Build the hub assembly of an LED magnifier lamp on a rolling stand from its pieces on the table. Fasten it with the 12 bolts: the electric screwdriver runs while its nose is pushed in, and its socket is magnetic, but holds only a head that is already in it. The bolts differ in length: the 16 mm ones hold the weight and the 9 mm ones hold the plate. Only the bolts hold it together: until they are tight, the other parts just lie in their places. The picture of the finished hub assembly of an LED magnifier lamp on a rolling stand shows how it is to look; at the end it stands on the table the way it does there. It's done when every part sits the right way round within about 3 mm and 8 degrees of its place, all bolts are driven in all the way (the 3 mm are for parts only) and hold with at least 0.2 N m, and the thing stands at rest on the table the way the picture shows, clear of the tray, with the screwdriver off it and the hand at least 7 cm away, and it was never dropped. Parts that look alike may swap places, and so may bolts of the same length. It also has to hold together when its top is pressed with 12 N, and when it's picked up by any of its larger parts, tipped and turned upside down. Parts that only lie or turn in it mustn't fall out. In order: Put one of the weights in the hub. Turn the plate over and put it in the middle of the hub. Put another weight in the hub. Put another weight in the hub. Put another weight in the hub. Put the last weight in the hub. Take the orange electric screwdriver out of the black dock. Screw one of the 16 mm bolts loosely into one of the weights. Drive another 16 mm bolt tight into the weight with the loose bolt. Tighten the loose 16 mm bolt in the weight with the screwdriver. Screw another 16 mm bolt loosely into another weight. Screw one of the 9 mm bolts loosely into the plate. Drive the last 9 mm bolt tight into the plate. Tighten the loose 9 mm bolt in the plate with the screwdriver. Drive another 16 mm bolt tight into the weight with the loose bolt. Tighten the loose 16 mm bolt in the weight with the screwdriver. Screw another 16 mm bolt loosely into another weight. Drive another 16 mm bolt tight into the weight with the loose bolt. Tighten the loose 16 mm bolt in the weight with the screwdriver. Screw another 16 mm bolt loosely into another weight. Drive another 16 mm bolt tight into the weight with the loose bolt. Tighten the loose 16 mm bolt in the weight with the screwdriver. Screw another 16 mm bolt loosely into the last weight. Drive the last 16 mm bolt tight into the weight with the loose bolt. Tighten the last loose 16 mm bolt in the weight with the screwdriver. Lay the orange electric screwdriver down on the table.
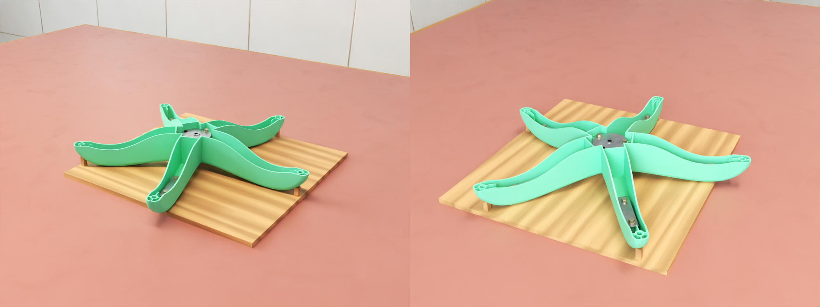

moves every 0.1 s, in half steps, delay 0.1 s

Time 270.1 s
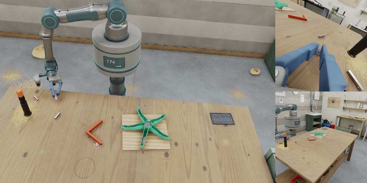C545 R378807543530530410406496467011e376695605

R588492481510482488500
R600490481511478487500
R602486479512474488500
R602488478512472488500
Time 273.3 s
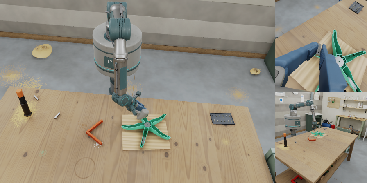C545 R531795511555575536551504414011e490657521

R581490487482478503500
R570496489483480503500
R557502491487484503500
R544512491490490502500
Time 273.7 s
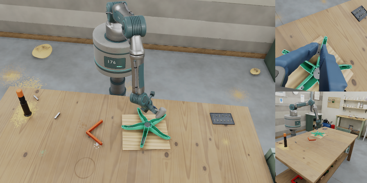C545 R548794508546581535565496424011e506655525

R527520496494494500500
R511524500
R503520503
hold
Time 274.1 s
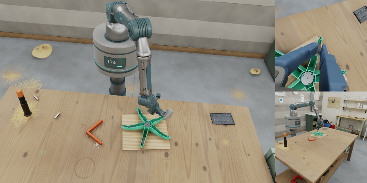C545 R555797506543583535569494428011e511659525

hold
hold
hold
hold
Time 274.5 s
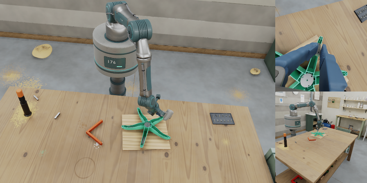C545 R555799507544583534569494428011e512660525

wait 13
R500504503499500499500
R500512503497502497500
R500516503496502496500
R499516501495502497500
R500514503
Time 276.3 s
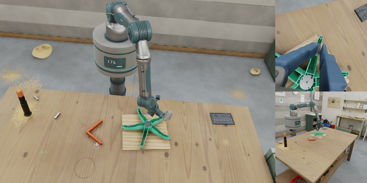C545 R555802507545583533568491428011e512662525

R500514503
R500512503
R498510501
R498506501
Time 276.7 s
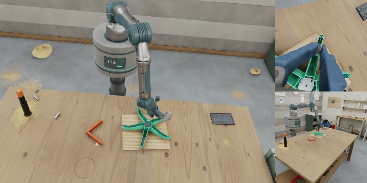C545 R556805507546583531568490427011e512665524

R498504501
R498502501
R500502503500500500508
hold
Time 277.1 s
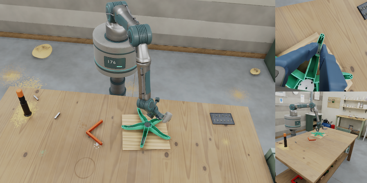C545 R556807507546583531568490427011e512666524

R500498503500500500514
R498496501500500500504
hold
hold
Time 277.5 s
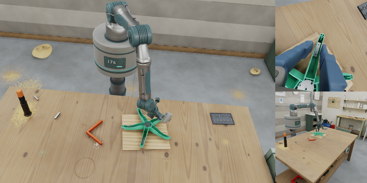C545 R556807507546583532568490427026e512667524

hold
hold
hold
R497492503
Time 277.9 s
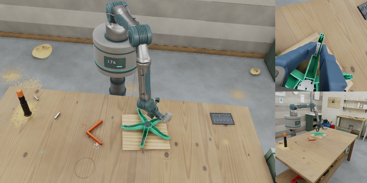C545 R556807507546583532568490427015e512667524

R497484503499500498511
R494472500
R492466497
R488466495
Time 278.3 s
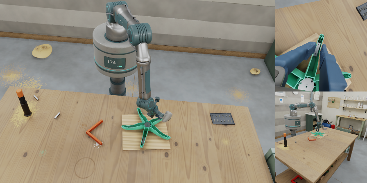C545 R555805507546583531568489427029e512664524

R486468493
R488478495
hold
hold
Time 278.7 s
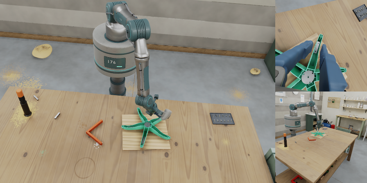C545 R553799505546583531568489427026e509659525

hold
hold
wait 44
R496490501502502499500
R491480502504506499500
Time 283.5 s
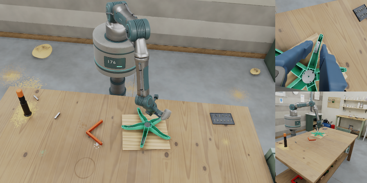C545 R553799505546583531568490427026e509659524

R480476504506510498500
R469482507507514496500
R457490505510520493500
R449496506514526491500
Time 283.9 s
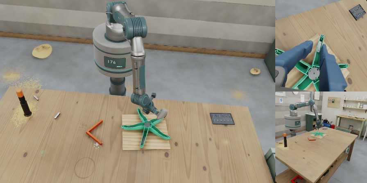C545 R550796505549581531563491423026e506657524

R444500506518530489500
R439500506517532488500
R439500505515532488500
R439500507513532489500
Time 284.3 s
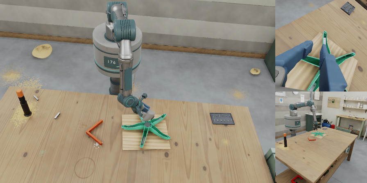C545 R537796506563573527542498409026e493658521

R439500507514532489500
R440500506513534488500
R441500505511534489500
R440502504510534488500
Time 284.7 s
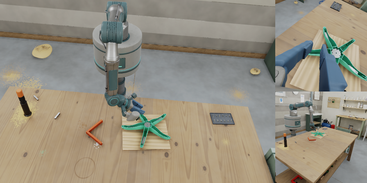C545 R526796507573566519523503403026e479661519

R442500503511534489500
R442500501510534488500
R442498501509534489500
R439502502508534490500
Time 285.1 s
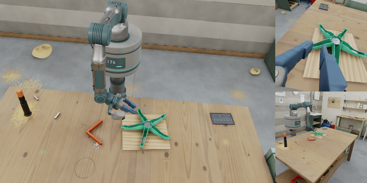C545 R514796507581558505499510401026e463665519

R439500502509536488500
R441500502508536489500
R444500502506536491500
R443500501505536490500
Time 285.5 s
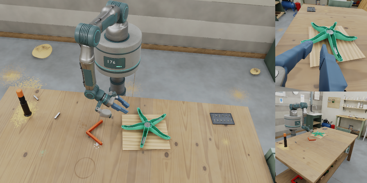C545 R501797507584552487474517405026e448668521

R442500503504536490500
R439500501503536492500
R439500501502536492500
R436500501503536493500
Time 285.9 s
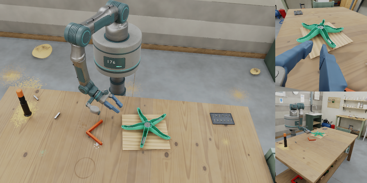C545 R487797507581547464450523417026e435672526

R435500504502538494500
R434502502501538494500
R433502502500538496500
R430502500500536496500
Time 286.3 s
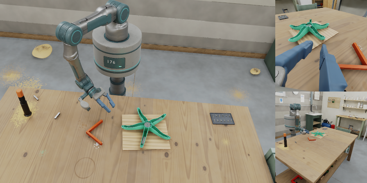C545 R473798507571544444431527433026e422675532

R428502501498538498500
R423502501498538500500
R421502504498538500500
R420502504497538503500
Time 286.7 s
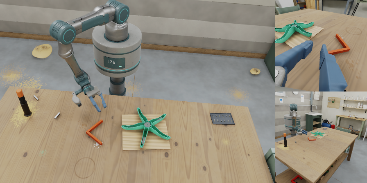C545 R458799507554542427416528454026e412678540

R419504505495538504500
R414506504496538506500
R410506505495538507500
R407502505495536510500
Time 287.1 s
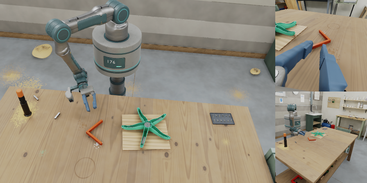C545 R442800508534541416407525475026e404681547

R403502507494536513500
R403502509496536515500
R401502511495536516500
R402502509493534518500
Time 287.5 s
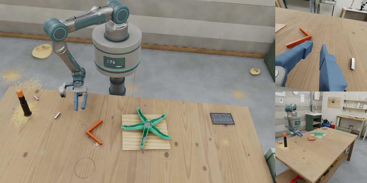C545 R419801509505540408401515501026e398683553

R403502508494532519500
R406500507494530522500
R414502508494528520500
R427504505496524518500
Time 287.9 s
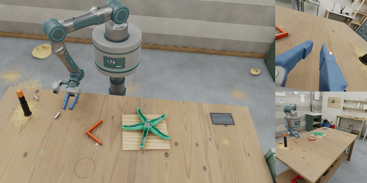C545 R399802511480535408403502523026e395687557

R444508502497518516500
R460514503496514513500
R476520503498510508500
R489524502
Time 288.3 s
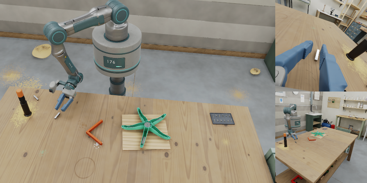C545 R388805511466530411406494534026e395692558

R500520500
hold
hold
hold
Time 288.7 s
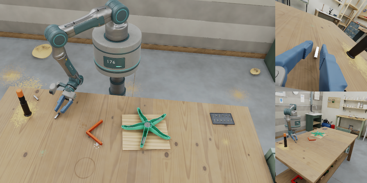C545 R387808511464529411407493535026e395697558

R501498502
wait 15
R502498501
R501504498
R501512496
R503514497
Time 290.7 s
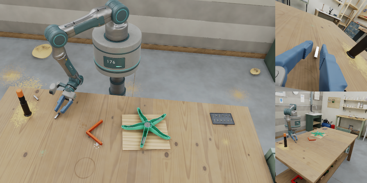C545 R387809511464529411407493535026e395697558

R502512499
R504510501
R503510503
R501508502
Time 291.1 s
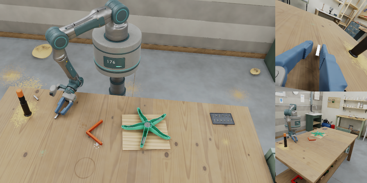C545 R387812510464529411407493535026e396700558

R501504502
R502502501
R502502501
R502502501500500500489
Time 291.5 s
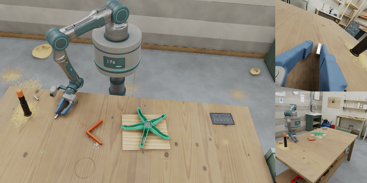C545 R387814510464529411407493535026e396702558

hold
hold
hold
R501496502500500500495
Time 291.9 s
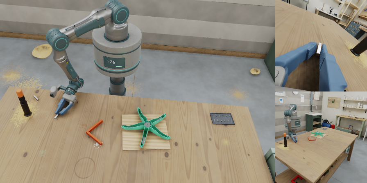C545 R387815510464529411407493535015e396702558

hold
hold
hold
R502498501499500502495
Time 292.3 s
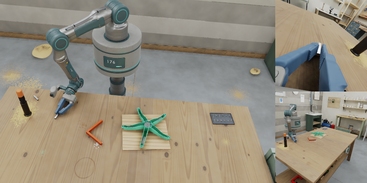C545 R387814510464530411407494535010e396702558

R502498501499500502495
hold
hold
R503496503
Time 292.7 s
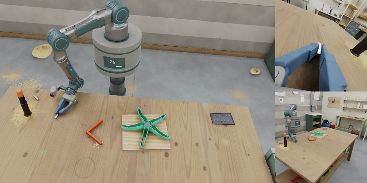C545 R387815510464529411407493535008e397703558

R501492503
R501488503
R500486500
R502484501
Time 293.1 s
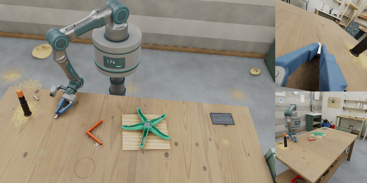C545 R387814510464529411407493535008e396702558

R502480501
R501482503
hold
hold
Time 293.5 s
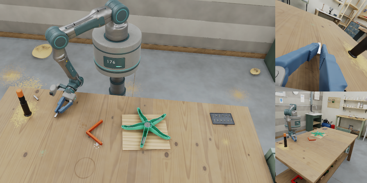C545 R387811510464529411407493535008e396699558

hold
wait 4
R502496501
R505486504
R508474507502498501500
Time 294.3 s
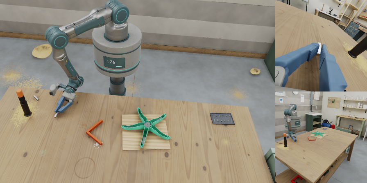C545 R387811510464529411407493535008e396699558

R508466513504494501500
R512466516505492504500
R519462525506488506500
R528456534510482508500
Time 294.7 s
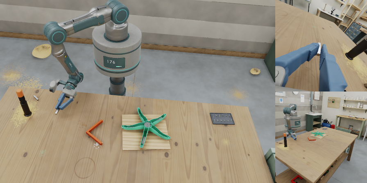C545 R389805513467531411406491532008e394693559

R531450538510476513500
R532450537509472518500
R531456533506468521500
R529462531504468522500
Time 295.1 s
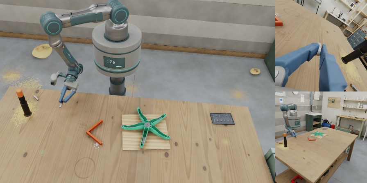C545 R395795520479535409403479514008e389682567

R525466528501468526500
R523468526500470527500
R521472523498470526500
R519476520498470527500
